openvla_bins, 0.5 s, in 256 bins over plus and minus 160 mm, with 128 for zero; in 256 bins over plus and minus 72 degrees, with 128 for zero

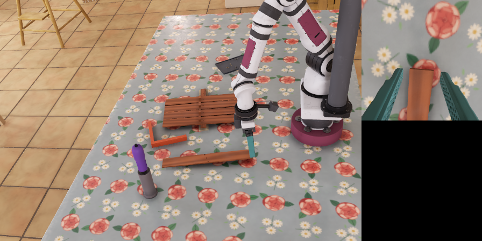R 232 85 1262, 22 75 63, -7 65 -76, 54. Camera 959, -14 -76 -64

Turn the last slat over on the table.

129 136 135 128 128 128 174
